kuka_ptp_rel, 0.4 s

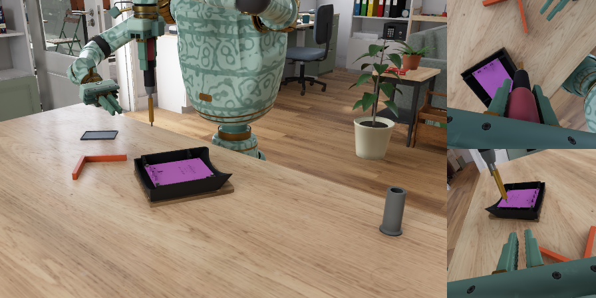R joints 56 48 -66 102 -76 46 -76, 475 -66 902, 8 91 -42, 100 -9 0, 12. L joints 112 27 -89 103 -115 114 -30, 456 80 1055, 1 -2 -100, -94 -34 -1, 34. Torso joints 292. Base. Camera 1222 1035 1284, -69 -62 -37, -66 75 0

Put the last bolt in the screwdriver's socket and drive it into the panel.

R: PTP_REL {A1 12.19, A2 9.26, A3 -10.09, A4 12.21, A5 -20.85, A6 9.49, A7 20.15}
L: PTP_REL {A1 -2.39, A2 15.73, A3 -1.65, A4 14.51, A5 -1.55, A6 -2.65, A7 -0.23}
L: GRIP(24.0)
